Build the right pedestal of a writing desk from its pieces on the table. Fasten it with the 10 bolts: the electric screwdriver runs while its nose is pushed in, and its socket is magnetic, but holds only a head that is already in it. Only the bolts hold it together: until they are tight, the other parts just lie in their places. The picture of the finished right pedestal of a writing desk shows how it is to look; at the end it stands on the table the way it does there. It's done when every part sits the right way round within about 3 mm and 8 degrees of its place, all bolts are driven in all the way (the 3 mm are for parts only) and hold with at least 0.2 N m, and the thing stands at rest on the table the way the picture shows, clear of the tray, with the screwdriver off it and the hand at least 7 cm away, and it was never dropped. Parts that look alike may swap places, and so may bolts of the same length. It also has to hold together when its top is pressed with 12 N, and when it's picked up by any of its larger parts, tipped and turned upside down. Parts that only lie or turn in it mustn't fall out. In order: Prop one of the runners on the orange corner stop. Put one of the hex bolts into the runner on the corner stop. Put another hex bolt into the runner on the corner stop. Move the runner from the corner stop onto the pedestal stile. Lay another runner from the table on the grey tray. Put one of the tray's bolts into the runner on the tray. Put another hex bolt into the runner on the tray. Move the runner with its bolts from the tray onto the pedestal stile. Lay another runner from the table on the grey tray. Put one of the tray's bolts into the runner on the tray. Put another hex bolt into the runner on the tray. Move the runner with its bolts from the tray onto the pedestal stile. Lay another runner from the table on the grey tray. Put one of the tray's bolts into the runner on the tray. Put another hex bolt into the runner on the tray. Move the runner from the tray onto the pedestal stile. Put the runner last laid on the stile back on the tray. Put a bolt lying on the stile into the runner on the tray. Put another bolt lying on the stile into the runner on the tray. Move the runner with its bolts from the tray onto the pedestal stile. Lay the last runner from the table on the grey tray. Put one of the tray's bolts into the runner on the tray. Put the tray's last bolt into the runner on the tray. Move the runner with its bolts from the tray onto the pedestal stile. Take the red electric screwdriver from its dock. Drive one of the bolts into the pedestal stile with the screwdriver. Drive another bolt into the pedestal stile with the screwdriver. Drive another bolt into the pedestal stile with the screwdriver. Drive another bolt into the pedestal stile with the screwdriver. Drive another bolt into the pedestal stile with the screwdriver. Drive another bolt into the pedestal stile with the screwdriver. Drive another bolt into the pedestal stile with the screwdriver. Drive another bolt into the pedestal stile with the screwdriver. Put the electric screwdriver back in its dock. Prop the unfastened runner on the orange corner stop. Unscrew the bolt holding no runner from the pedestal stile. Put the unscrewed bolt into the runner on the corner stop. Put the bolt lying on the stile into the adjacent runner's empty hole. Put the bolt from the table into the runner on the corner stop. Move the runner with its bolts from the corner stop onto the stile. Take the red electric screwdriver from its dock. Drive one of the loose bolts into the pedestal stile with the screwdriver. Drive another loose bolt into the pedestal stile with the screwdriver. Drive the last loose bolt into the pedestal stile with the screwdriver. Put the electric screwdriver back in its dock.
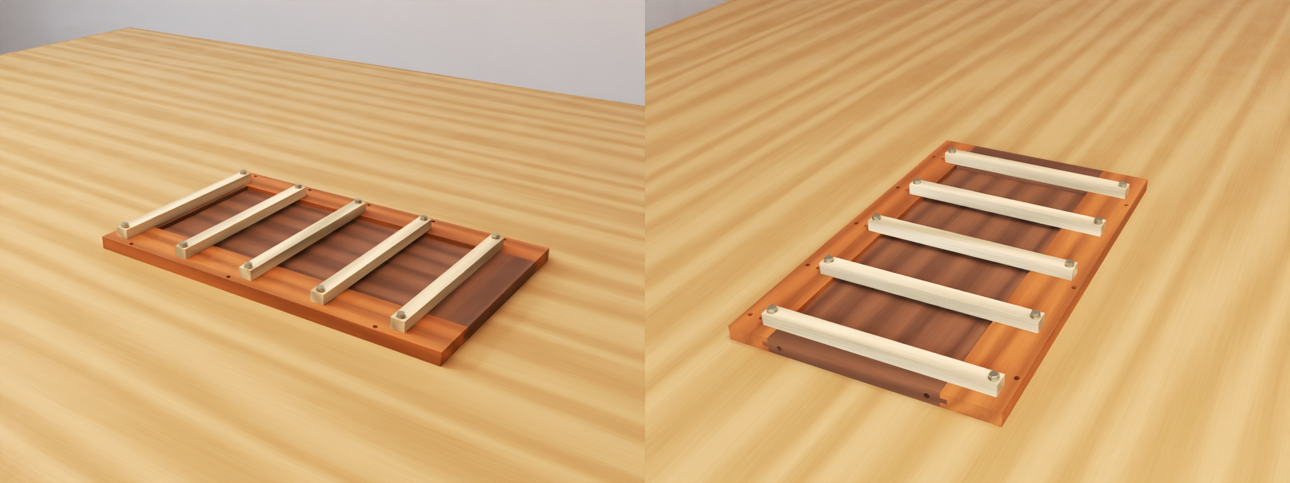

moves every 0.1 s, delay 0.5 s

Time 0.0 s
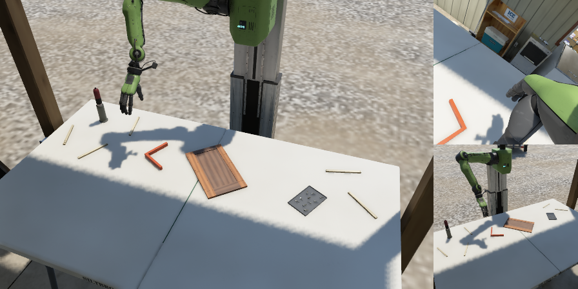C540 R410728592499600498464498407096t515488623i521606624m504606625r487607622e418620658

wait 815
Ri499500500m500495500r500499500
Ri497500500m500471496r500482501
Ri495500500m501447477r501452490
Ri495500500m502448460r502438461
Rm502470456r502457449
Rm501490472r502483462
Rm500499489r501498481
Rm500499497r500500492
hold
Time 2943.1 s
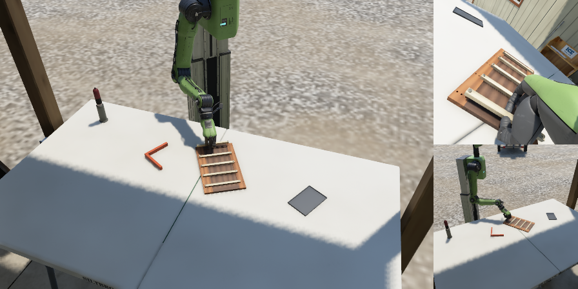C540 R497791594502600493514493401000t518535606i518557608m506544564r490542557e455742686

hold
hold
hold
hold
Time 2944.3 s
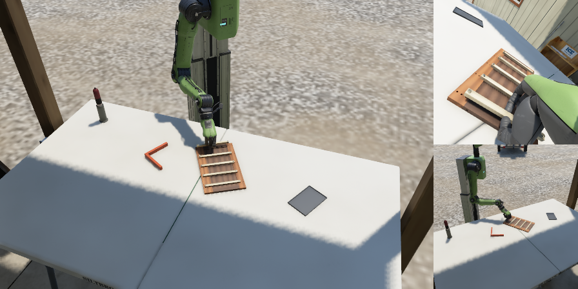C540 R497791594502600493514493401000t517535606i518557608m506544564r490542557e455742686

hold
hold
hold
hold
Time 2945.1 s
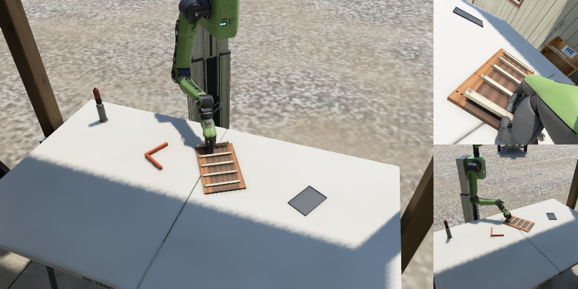C540 R497791594502600493514493401000t517535606i518557608m506544564r490542557e455742686

R501505499
R501505499501501500500
R501505500
R500503500500500500500
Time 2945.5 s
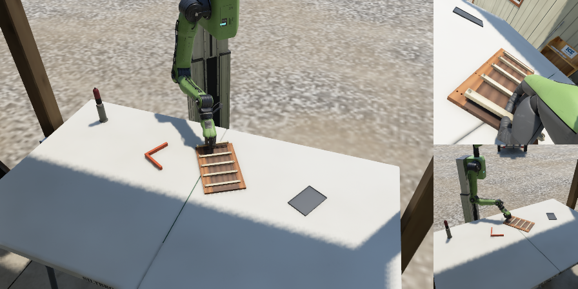C540 R497792594502600494514493401000t517535606i518557608m506544564r490542557e455742685

R500501500
hold
hold
hold
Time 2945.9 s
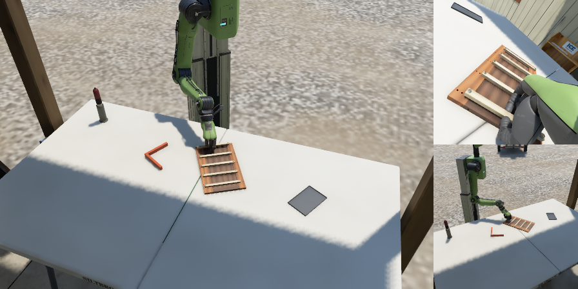C540 R497794594503600496512496401000t517535606i518557608m506544564r490542557e456742685

hold
hold
hold
hold
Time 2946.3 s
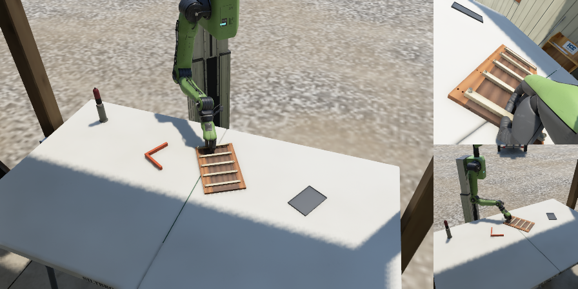C540 R497794594503600496513495401000t517535606i518557608m506544564r490542557e456742685

hold
hold
hold
hold
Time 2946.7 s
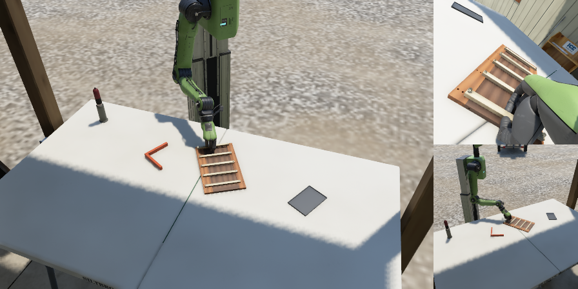C540 R497794594503600496513495401001t517535606i518557608m506544564r490542557e456742685

hold
hold
hold
hold
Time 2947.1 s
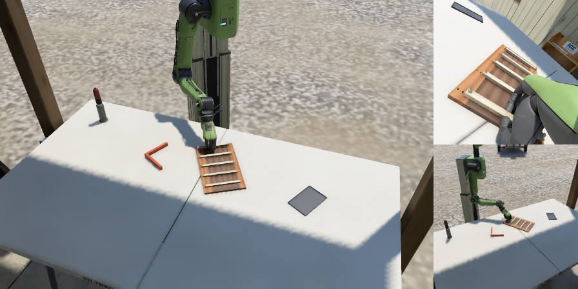C540 R497794594503600496513495401001t517535606i518557608m506544564r490542557e456742685

hold
hold
hold
hold
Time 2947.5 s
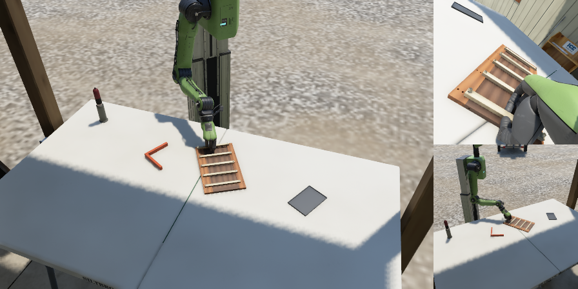C540 R497794594503600496513495401001t517535606i518557608m506544564r490542557e456742685

Rt501504498
hold
hold
hold
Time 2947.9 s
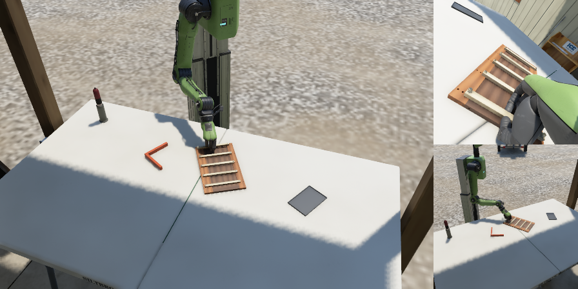C540 R497794594503600496513495401001t517535606i518557608m506544564r490542557e456742685

hold
R500501500
hold
R500501500
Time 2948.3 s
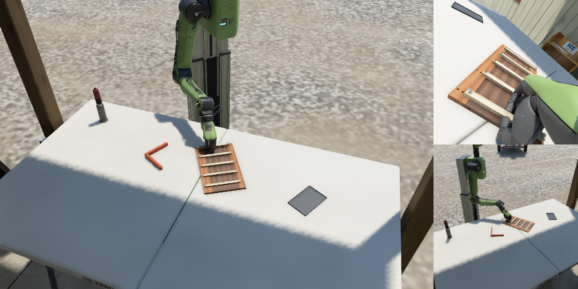C540 R497794594503600496513495401000t518535606i518557608m506544564r490542557e456742685

R500501500
hold
R500502500
hold
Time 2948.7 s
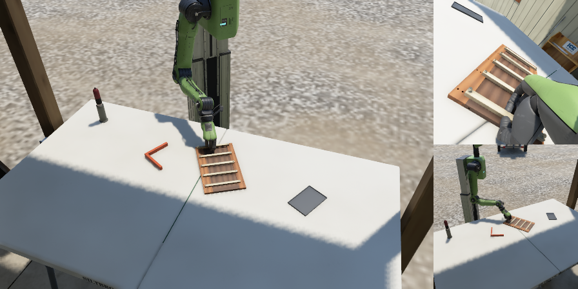C540 R497794594503600496513495401000t518535606i518557608m506544564r490542557e456742685

R500500500t500503499
hold
hold
hold
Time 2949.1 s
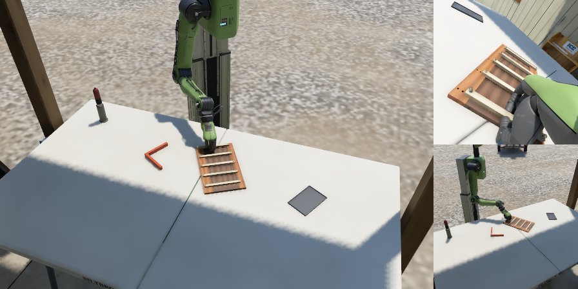C540 R497795593503600495513495401000t518535606i519556608m506544564r490542557e456742685

hold
hold
hold
hold
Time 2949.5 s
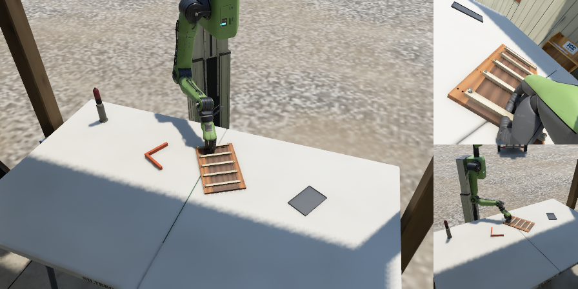C540 R497795593503600496512495401001t518535606i519557608m506544564r490542557e457742685

hold
hold
hold
hold
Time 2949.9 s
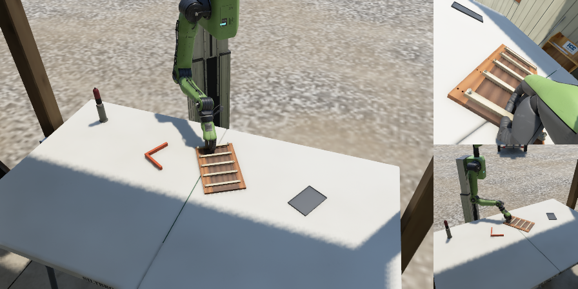C540 R497795593503600496513495401001t518535606i519557608m506544564r490542557e457742684

hold
hold
hold
hold
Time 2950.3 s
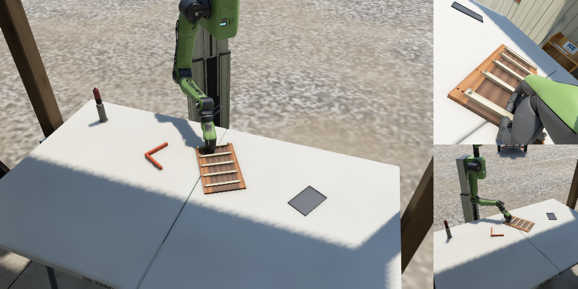C540 R497795593503600496513495401001t518535606i519557608m506544564r490542557e457742684

hold
hold
hold
hold
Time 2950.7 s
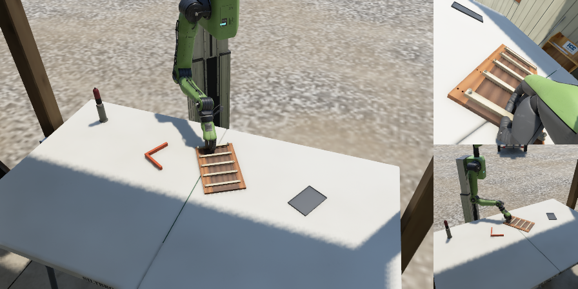C540 R497795593503600496513495401001t518535606i519557608m506544564r490542557e457742684

hold
hold
hold
hold
